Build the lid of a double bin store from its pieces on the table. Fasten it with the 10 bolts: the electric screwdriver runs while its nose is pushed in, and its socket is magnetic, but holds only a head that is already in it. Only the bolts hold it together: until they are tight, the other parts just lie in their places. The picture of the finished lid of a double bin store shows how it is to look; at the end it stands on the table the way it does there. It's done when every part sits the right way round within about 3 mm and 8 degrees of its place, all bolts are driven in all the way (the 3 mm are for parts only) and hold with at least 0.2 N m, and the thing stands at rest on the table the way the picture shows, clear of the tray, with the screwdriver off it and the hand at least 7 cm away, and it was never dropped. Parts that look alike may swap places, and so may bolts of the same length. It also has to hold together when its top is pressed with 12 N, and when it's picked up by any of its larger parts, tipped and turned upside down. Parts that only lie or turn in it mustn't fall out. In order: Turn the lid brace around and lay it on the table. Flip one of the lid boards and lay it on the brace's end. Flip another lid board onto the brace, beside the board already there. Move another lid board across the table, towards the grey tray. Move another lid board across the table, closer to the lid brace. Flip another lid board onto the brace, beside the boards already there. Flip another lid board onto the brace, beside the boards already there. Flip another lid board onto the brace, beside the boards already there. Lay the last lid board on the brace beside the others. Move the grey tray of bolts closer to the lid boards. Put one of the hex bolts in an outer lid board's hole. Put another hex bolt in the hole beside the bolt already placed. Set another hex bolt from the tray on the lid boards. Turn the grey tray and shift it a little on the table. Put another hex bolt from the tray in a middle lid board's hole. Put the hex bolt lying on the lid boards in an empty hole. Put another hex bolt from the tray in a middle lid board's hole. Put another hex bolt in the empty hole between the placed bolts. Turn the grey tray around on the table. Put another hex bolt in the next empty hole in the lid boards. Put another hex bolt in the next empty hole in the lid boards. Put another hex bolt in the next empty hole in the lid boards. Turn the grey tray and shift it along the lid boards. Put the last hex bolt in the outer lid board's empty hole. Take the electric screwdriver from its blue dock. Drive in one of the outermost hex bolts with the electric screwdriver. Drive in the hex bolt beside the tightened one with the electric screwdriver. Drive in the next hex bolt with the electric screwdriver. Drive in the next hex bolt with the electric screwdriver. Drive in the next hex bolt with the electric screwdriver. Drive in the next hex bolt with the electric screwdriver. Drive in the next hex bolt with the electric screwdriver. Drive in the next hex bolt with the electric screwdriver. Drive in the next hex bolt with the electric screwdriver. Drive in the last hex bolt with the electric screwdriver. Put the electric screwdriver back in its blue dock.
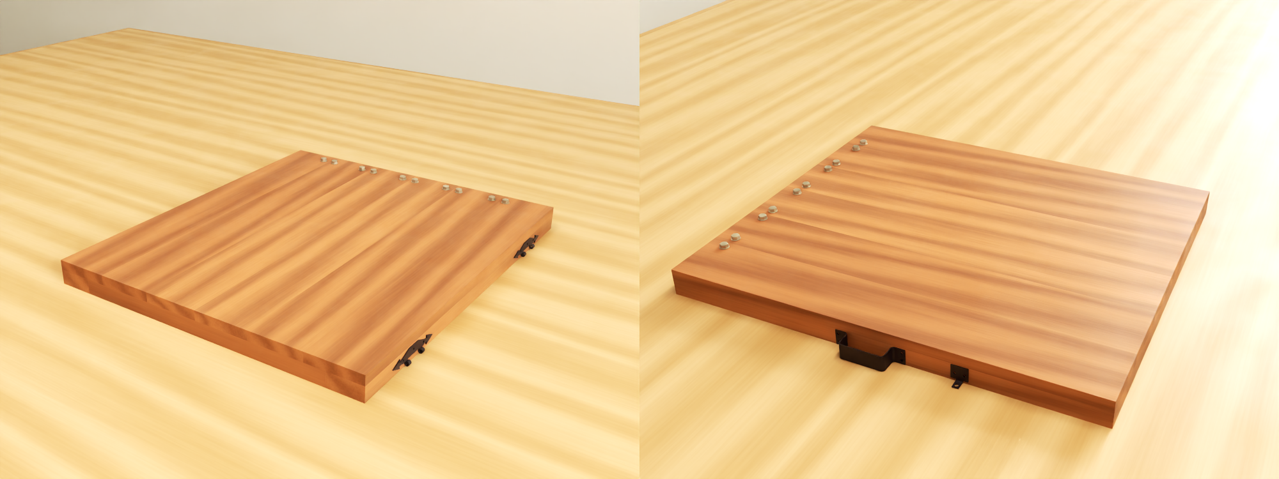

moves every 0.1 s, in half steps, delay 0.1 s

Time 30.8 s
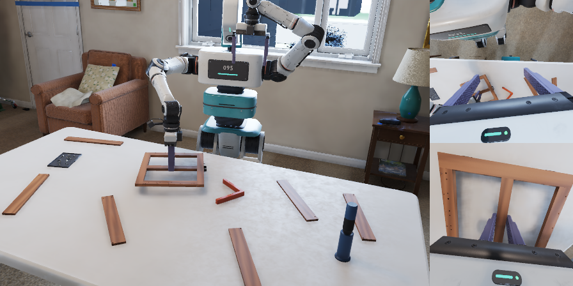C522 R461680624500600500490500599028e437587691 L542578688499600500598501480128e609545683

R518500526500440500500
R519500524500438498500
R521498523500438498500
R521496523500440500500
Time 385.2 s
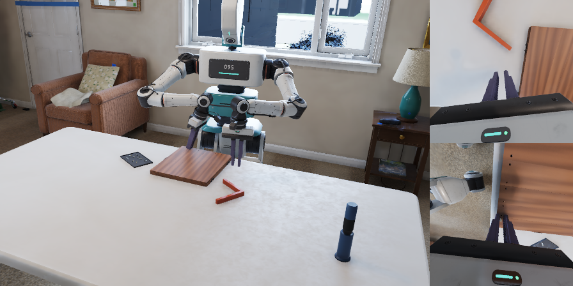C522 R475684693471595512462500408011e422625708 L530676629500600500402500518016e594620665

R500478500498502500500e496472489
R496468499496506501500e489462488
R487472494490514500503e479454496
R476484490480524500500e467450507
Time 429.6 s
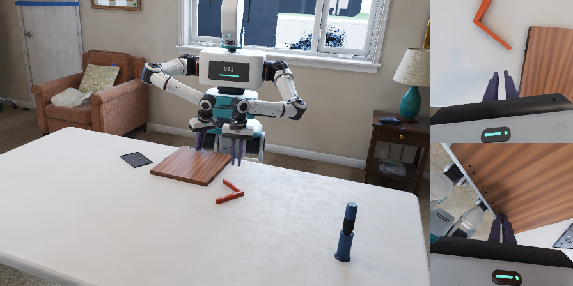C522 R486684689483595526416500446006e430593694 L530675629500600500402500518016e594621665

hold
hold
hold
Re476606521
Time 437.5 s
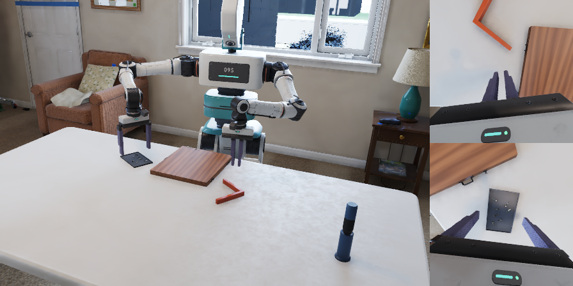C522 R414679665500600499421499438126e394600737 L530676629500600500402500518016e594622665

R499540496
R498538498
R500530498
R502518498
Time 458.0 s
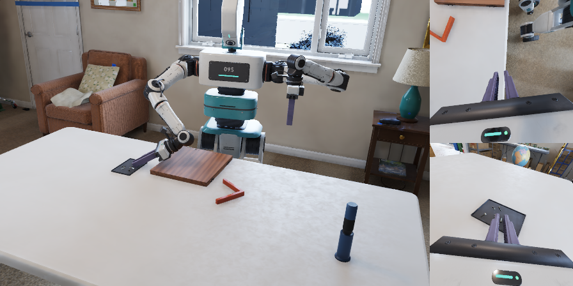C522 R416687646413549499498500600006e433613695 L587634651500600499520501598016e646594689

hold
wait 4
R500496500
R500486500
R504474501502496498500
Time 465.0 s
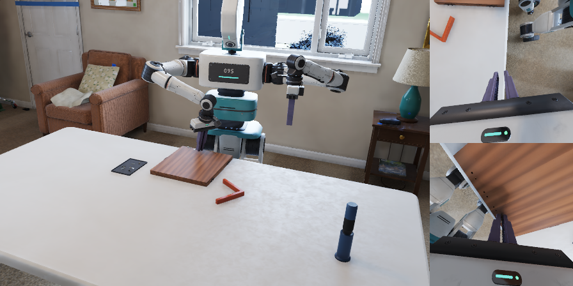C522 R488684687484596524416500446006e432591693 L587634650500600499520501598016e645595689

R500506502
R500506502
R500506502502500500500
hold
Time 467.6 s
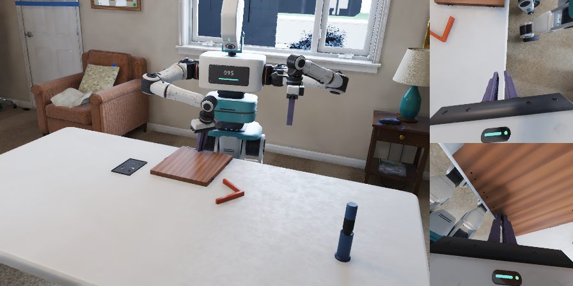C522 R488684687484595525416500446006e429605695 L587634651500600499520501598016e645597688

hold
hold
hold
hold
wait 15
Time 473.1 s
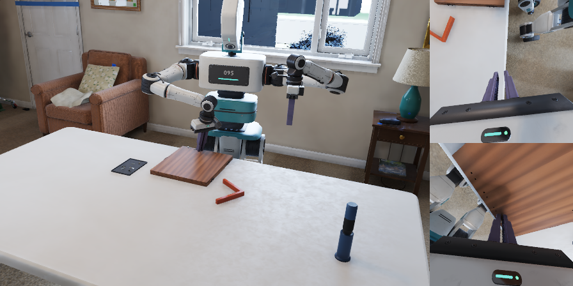C522 R488684687484595525416500446006e429605695 L587634651500600499520501598016e645597688

hold
R498506500
hold
hold
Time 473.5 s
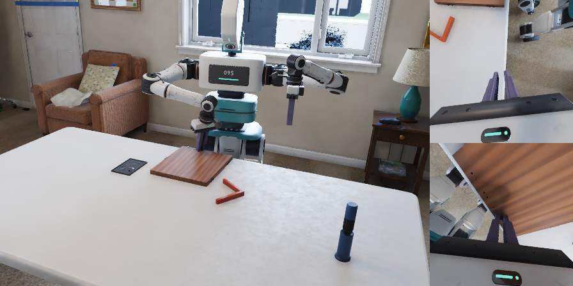C522 R488684687484595525416500446011e429605695 L587634651500600499520501598016e645597688

R498504500
R498496502
R498486502500498500500
R498472500500494498500
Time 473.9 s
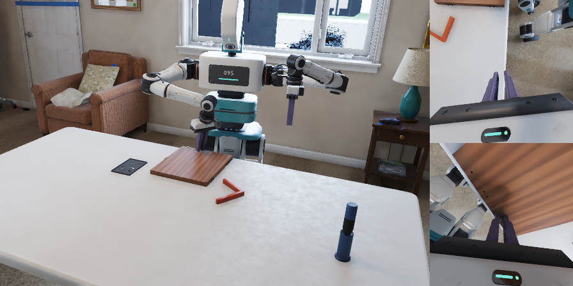C522 R488683688484595525416500446011e429605695 L587634650500600499520501598016e645597688

R496468501499486496489
R489476498497470494500
R484486499496456491500
R479492498496448489500
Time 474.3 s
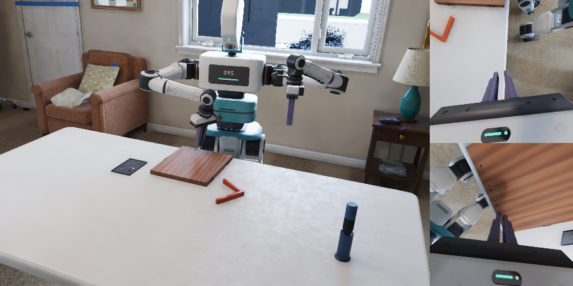C522 R486678688483596521427502432000e427602696 L587634651500600499520501598016e645597688

R479496498495444487500
R479500498495442487500
R482502500495442487500
R482500500495442487500
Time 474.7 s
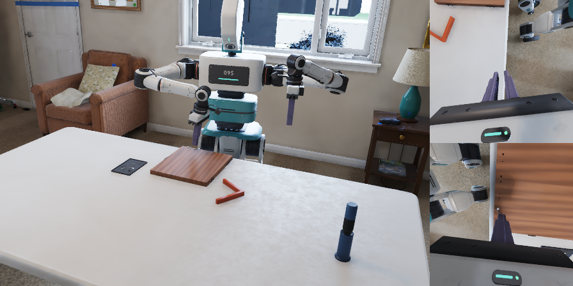C522 R481677687487599509468505405000e418601702 L587634651500600499520501598016e645597688

R482498500495442487500
R484498499495444487500
R486500501498446488500
R486504501498450488500e470496532
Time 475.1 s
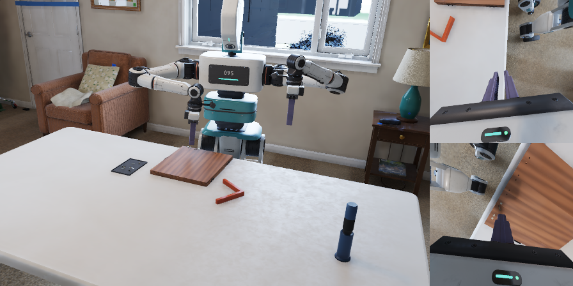C522 R478677687494600502506503400000e412601708 L587634651500600499520501598016e645597688

R488506500496458491500
R492508500497474494500
R496510501500488498500
R500508500
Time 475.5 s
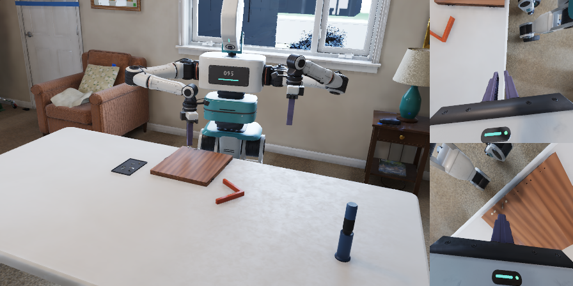C522 R476679687500600499533499406000e406601714 L587634651500600499520501598016e645597688

R500504500
hold
hold
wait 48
R500500498503500495514
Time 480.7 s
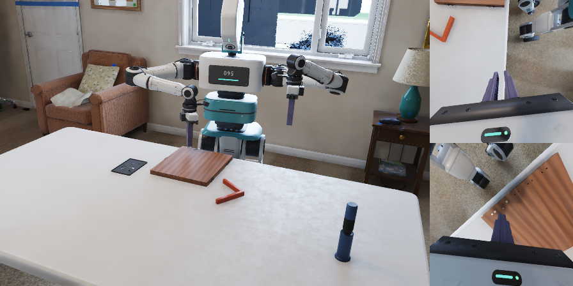C522 R476679687499600499533500406000e406601714 L587634651500600499520501598016e645597688

R500502498506498487511
R498504498511496473500
R497502496517494462500
R495500495521494453500
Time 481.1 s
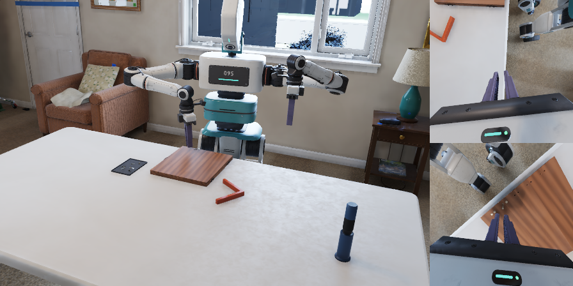C522 R475680687514599506535501406014e401604722 L587634651500600499520501598016e645597688

R495498493522492447500
R494496491523492442500
R494494491523492442500
R493494493522492447500
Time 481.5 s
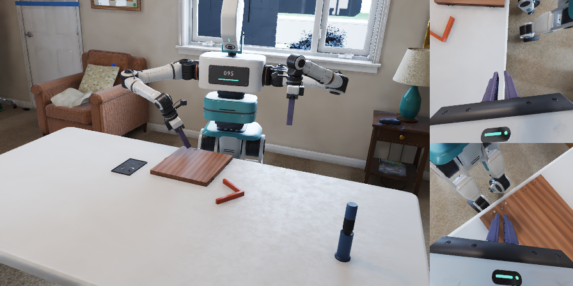C522 R474679685547586523540502408011e398610729 L587634651500600499520501598016e645597688

R493494493521492449500
R493494493518494458500
R493494497512496469500
R496494499507498482500
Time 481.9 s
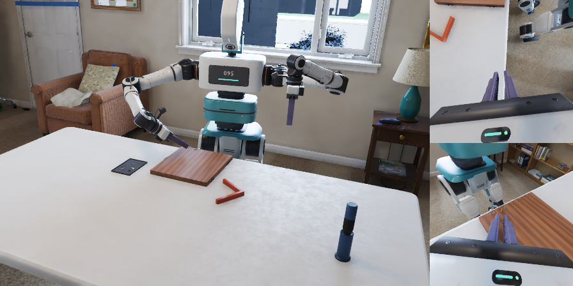C522 R472678684573557538545501411011e400619727 L587634650500600499520501598016e645597688

R498498500503498493500
hold
hold
hold
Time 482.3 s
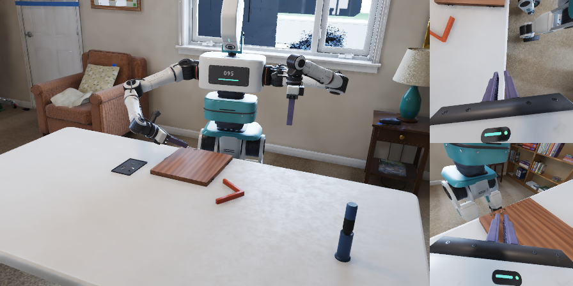C522 R472677684577550540547499412011e402621726 L587634651500600499520501598016e645597688

hold
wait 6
R504502501
R514502508
R527504513
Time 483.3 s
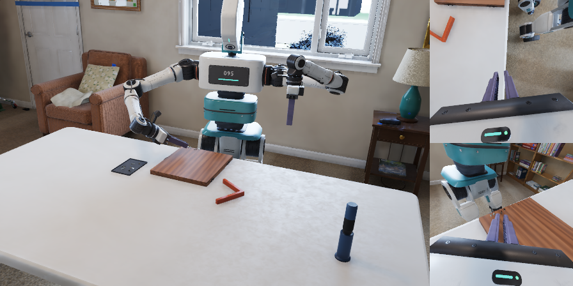C522 R472677684577550540547499412011e402621726 L587634651500600499520501598016e645597688

R539508521e500498502
R543510524500498500500
R536510519
R525510513
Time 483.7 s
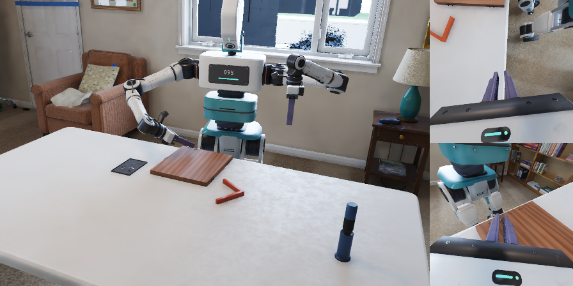C522 R481679689576550541548499412011e402621726 L587634651500600499520501598016e645596689

R512506508
R502506502
R500510500
R500512500
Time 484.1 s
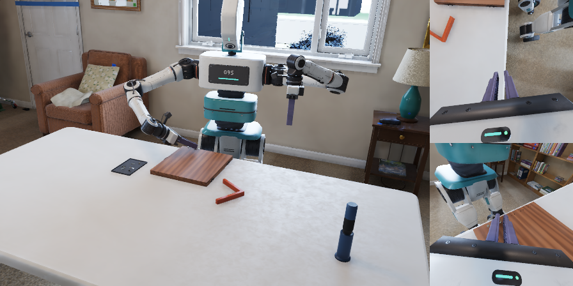C522 R483681690576550541548499412011e402622726 L587634651500600499520501598016e645596689

R500512500
R500508500
hold
R500502500
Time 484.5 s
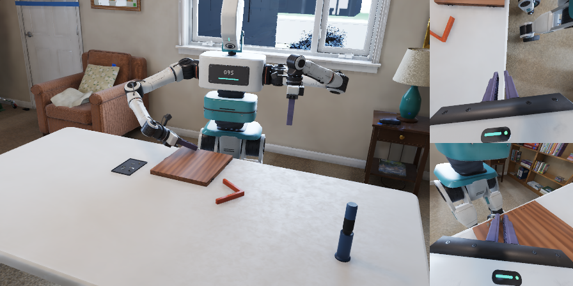C522 R483683690576550541548499412011e403623726 L587634651500600499520501598016e645596689

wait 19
R500502500500500502489
hold
hold
hold
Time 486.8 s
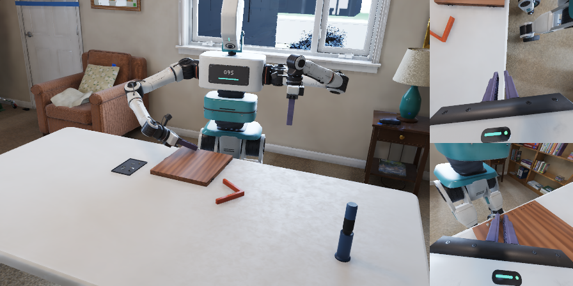C522 R483683690576550541548500412006e403623726 L587634651500600499520501598016e645596689

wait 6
R500498500
R498490500
R500480498498500502500
R506470497496502509500
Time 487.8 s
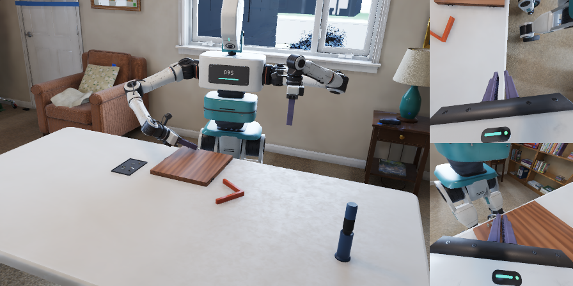C522 R483680690576551541548500412006e402622726 L587634651500600499520501598016e645596689

R514472497492506522500
R520482496488510535500
R525492493484514544500
R529498490479516551500
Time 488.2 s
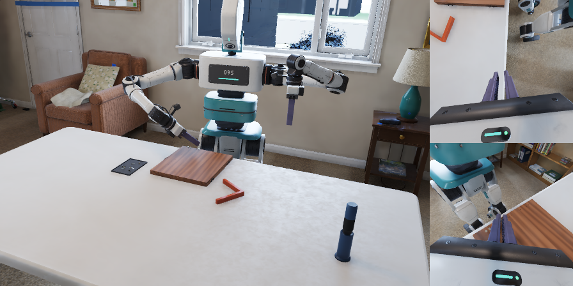C522 R486676689565568533542503409006e400616727 L587634651500600499520501598016e645596689

R529498490478518553500
R525496491480518553500e530444443
R521500492483516548500 Le500502498
R519504492484514542500
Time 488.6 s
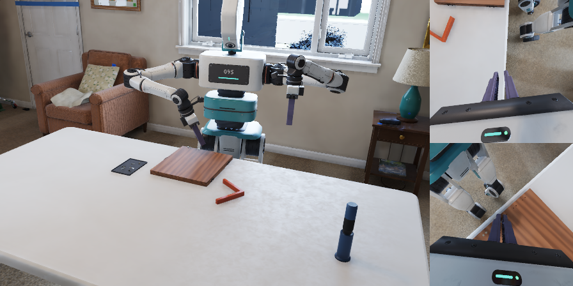C522 R492676687536593513529502404006e403605718 L587634651500600499520501598016e645596689

R515510493486512533500
R510518498492508520500
R504522501498504509500
R500518500
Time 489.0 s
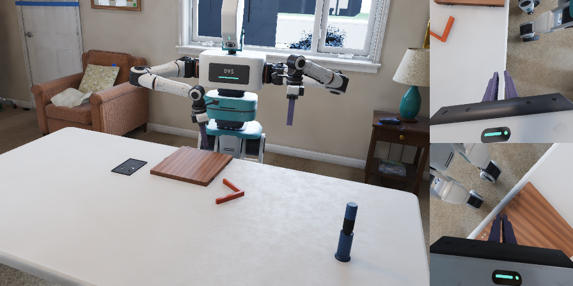C522 R495679686516599503522500402006e413600706 L587634651500600499520501598016e645597688

R500510498
R500504500
hold
hold
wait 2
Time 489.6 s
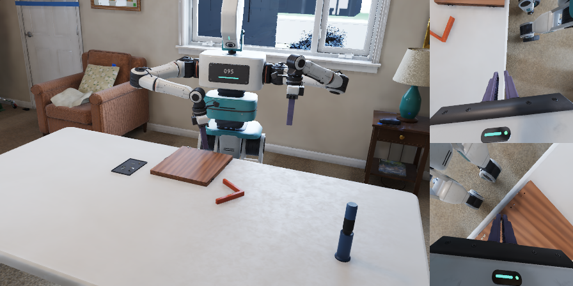C522 R495681686515599503522500402006e414601706 L587634651500600499520501598016e645597688

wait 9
R500502500
R500504500
R500506500
R498506500
R498506500
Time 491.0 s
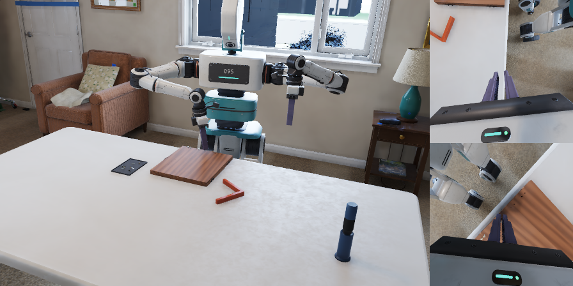C522 R495682686515599503522500402006e414602706 L587634651500600499520501598016e645597688

R498506500
R498506498
R496508499
R494510499
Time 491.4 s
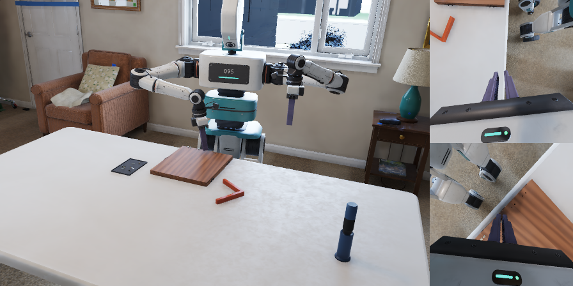C522 R495683686516599503522500402006e414602706 L587634651500600499520501598016e645597688

R494508499
R492508500499500504500
R492508500500500508500
R494508499499502515500
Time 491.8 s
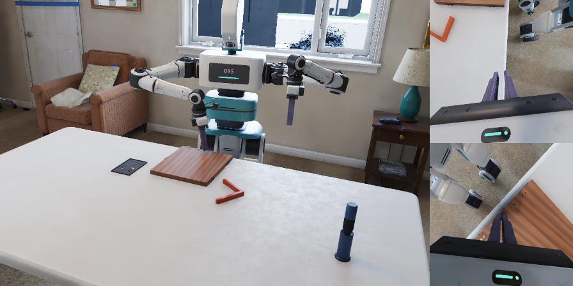C522 R495683686516599502522499403006e414602706 L587634651500600499520501598016e645597688

R494510499496502523500
R496510499494500530500
R496508499494500532500 L500500498
R496508501494500530500
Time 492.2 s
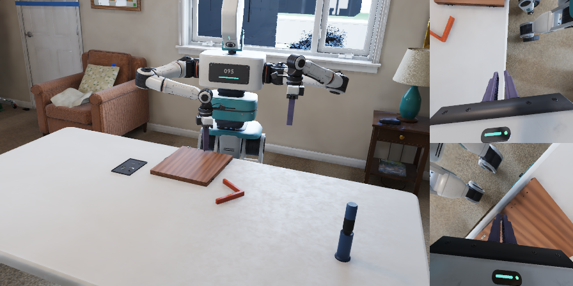C522 R496683686499600499522499402006e422600699 L587634651500600499520501598016e645597688

R498506500494500530500
R498506500493500528500
R498504500495500525500
R498502500496502521500
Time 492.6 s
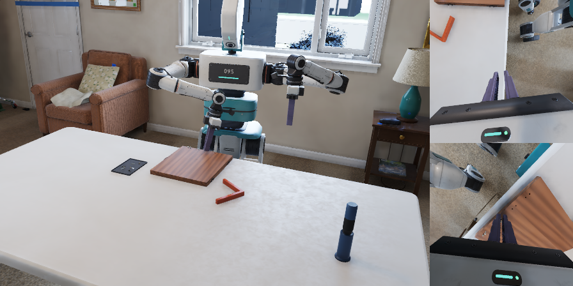C522 R496684686478597494522499403006e437598691 L587634650500600499520501598016e645597688

R500502500498502513500
R498504500499500504500
R498506500
R498506500
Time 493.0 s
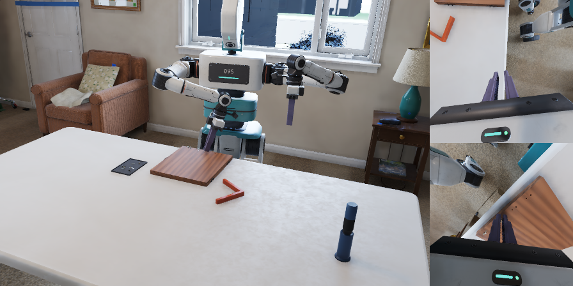C522 R496684686470595493522499402006e444598688 L587634650500600499520501598016e645597688

hold
hold
hold
hold
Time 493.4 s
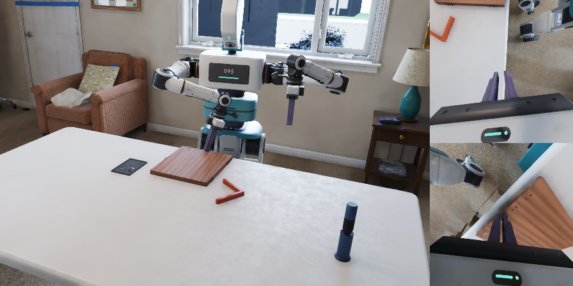C522 R496684686470595493522499402006e444598688 L587634650500600499520501598016e645597688

Re487566509
hold
R498506500
hold
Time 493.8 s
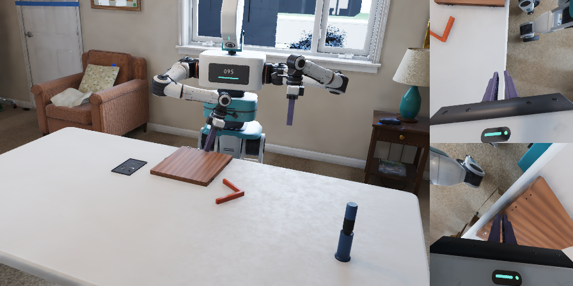C522 R496684686470595493522499402006e442606689 L587634650500600499520501598016e645597688

hold
hold
hold
hold
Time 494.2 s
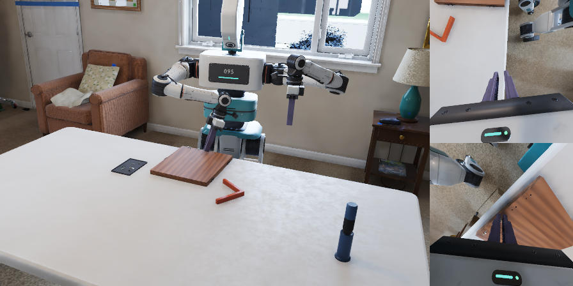C522 R496684686470595493522499402006e442606689 L587634650500600499520501598016e645597688

hold
hold
hold
hold
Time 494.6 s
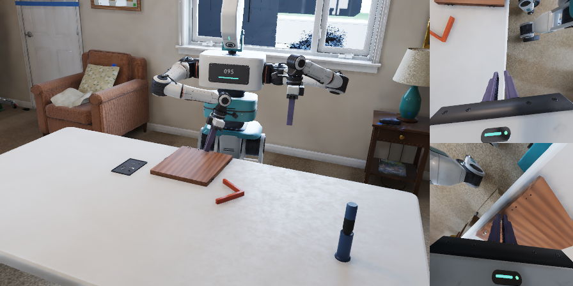C522 R496684686470595493522499402006e442606689 L587634650500600499520501598016e645597688

hold
hold
hold
hold
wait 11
